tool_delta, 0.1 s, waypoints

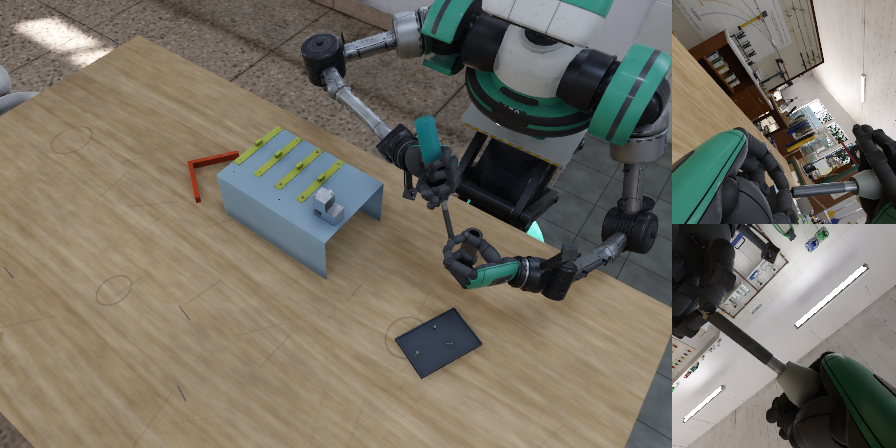R 155 686 596, -30 -26 -92, 93 -29 -23, 0, tips 15 51 120, 23 45 124, 5 36 118, -10 39 72, -22 37 69. L 200 805 602, -71 -22 66, 68 0 73, 0, tips 17 -38 106, 19 -52 108, 6 -43 67, -10 -42 60, -22 -41 54. Base. Camera 1013, -1 78 62, 100 1 0

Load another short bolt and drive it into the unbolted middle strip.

R501496500507502500500t514523485i491476484m499495496r500501494l501502490 L500500500500500500500t501497498i500503498m500500500r500501500l500500500 B500500500
